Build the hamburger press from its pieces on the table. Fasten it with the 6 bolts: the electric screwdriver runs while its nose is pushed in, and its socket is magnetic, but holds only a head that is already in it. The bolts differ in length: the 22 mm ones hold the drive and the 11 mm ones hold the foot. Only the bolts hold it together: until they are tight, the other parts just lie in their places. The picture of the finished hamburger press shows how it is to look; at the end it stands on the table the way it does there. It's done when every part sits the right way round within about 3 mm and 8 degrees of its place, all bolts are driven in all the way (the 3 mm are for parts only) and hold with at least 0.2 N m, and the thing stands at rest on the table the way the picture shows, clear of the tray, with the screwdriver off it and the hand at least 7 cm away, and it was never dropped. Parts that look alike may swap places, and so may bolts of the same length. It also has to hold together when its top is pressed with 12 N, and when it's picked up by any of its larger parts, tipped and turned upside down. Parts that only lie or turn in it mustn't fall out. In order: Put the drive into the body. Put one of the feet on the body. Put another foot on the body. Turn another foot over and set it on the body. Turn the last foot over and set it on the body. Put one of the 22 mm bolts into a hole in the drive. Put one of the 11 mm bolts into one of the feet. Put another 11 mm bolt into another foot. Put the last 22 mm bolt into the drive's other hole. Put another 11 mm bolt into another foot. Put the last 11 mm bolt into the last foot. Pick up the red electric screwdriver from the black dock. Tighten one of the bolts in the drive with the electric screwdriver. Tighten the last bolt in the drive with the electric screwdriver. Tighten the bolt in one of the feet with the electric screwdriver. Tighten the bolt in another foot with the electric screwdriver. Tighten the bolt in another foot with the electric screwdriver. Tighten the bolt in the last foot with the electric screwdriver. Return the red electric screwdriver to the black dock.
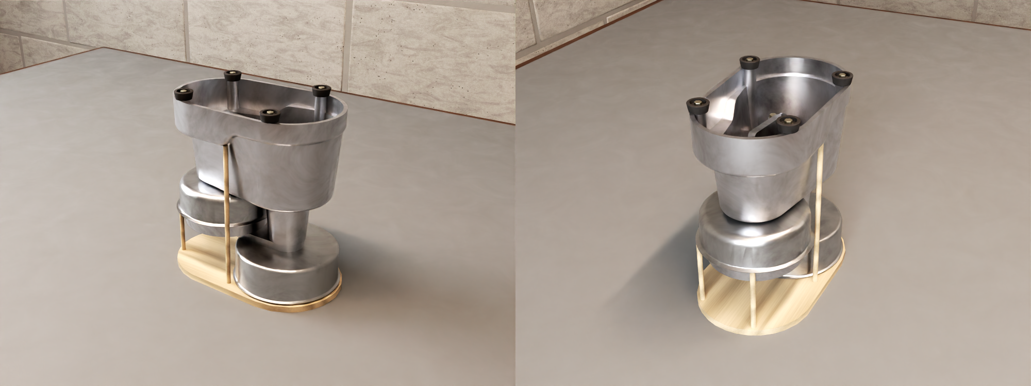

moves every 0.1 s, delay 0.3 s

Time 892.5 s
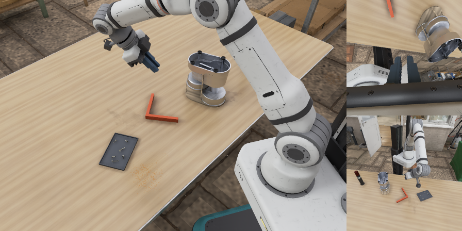C548 R486669454560580506514482597010e522582407

R476527469499483493500
R475530471499483492500
R476532473499483492500
R477535474499483492500
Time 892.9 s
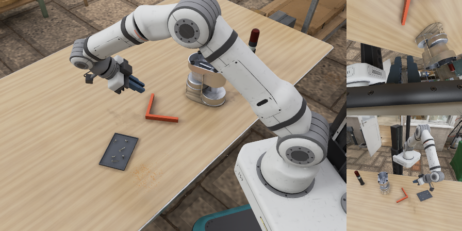C548 R475679440566572521486484598010e511590399

R478537475500484492500
R479539477500484492500
R482541480500485492500
R485543483500486492500
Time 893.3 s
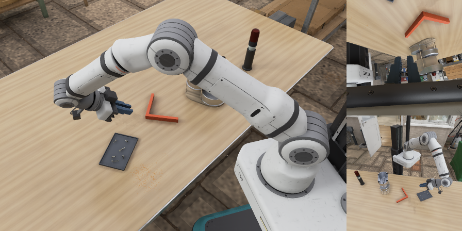C548 R464693428567565537461489591010e499602390

R489543487500487492500
R493541491500489493500
R497531496501493495500
R499520499
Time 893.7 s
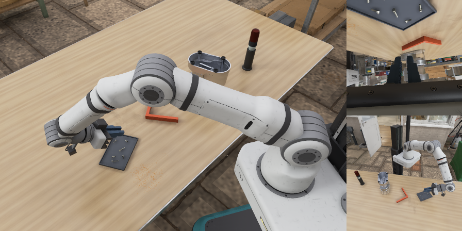C548 R456710419565556552441495580010e489619381

R499510500500499499500
hold
hold
hold
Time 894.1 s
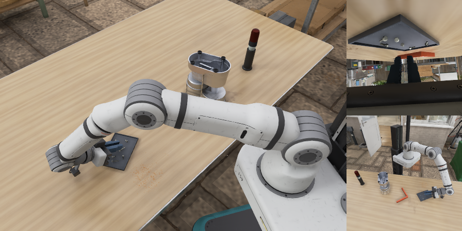C548 R454724416563550559432499573010e485632377

hold
hold
hold
hold
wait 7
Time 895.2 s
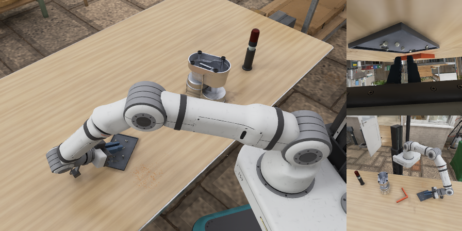C548 R454725416563550559432500573010e485633377

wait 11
R501501500
R501502500
R501504501500500501500
R501505501
R501506500
R501505500
R501505500
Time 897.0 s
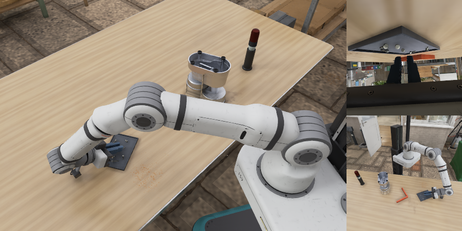C548 R454726417563551559432499573010e485633377

R501504500
R500503500
hold
R500501500
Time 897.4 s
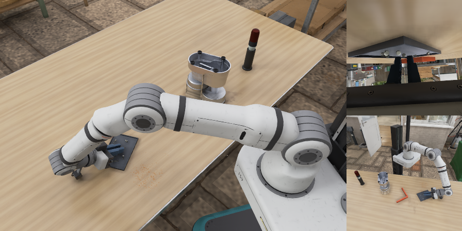C548 R455729417563551559432499573010e485634377

R500502500
hold
hold
hold
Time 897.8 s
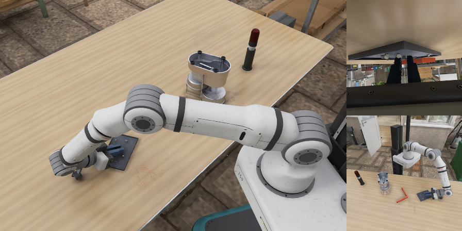C548 R455729417563551559432499573010e485635377

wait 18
R501500500
hold
hold
R500499501500500500497
hold
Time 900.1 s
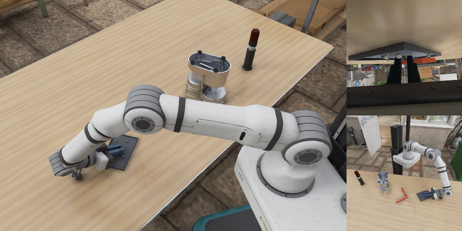C548 R455729417563551559432499573010e485635377

R500500500
hold
hold
hold
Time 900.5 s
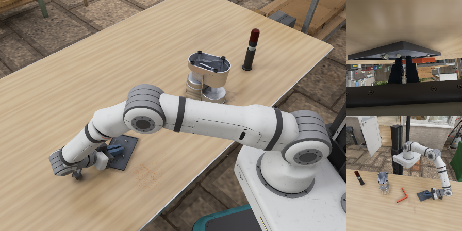C548 R455729417563551559432499573006e485635377

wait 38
R501496500
R501490501499500501500
R502479502497502505500
R505469505495503509500
R512462510494504513500
R519461515492505515500
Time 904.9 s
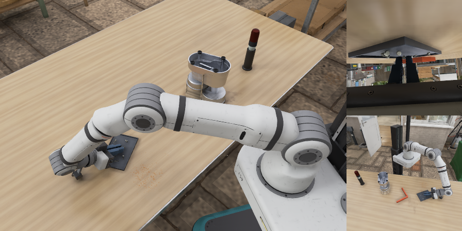C548 R455728417562551559432499573006e485633377

R524464521492505516500
R528468525492505515500
R532472527492505513500
R534474528493505513500
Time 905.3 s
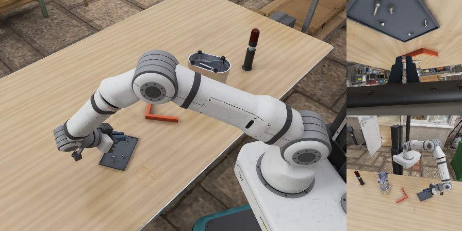C548 R459713421555566550436495577006e493610382

R536476529494504512500
R537477531494504512500
R537479532494504511500
R537481532494504511500
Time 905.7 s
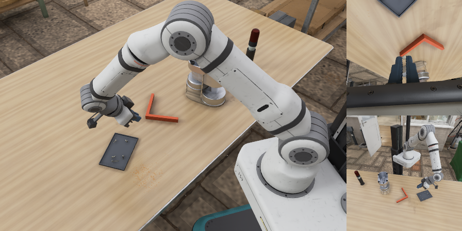C548 R473701432543582539443491582006e511587391

R537483532494503511500
R537483533494503511500
R537485533494504511500
R538486533494504511500
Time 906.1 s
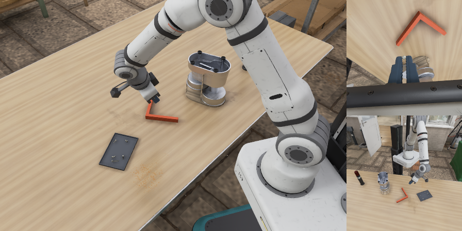C548 R488692446530591529450489586006e530573398

R538487533494504511500
R539488533494504512500
R538490532494504512500
R538492532494504512500
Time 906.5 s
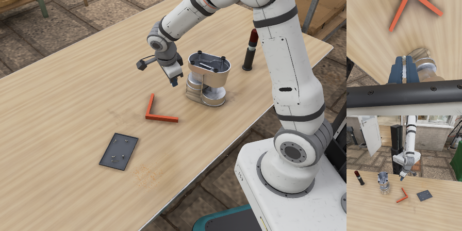C548 R502686458517597520455489589006e547566403

R538495532493504513500
R540496532492504515500
R539499531492505517500
R535504528491506519500
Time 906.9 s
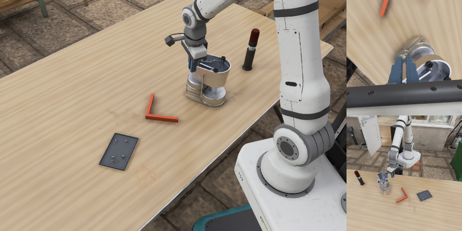C548 R521681474498600509463491593006e560563408

R527511522491506518500
R518516515492505516500
R509516507495503510500
R503513503498501504500
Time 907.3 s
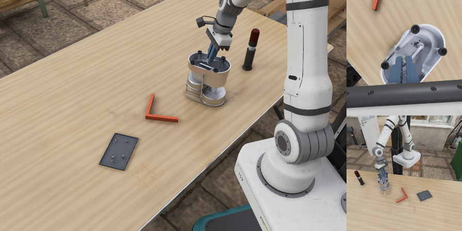C548 R537681487474597497472495596006e571566418

R500507500
R500503500
hold
hold
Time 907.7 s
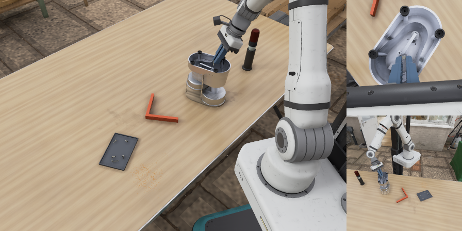C548 R543687491459591491477499597006e575571428

hold
hold
hold
hold
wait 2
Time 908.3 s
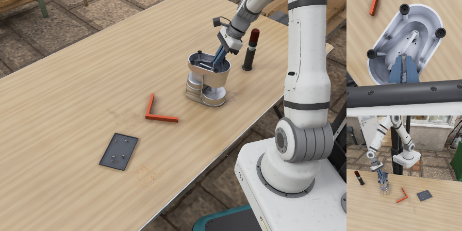C548 R543688491459591491477499597006e575572428

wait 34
R500502500
R499503500
R499504500
R499503499
R499503499
hold
R500501500
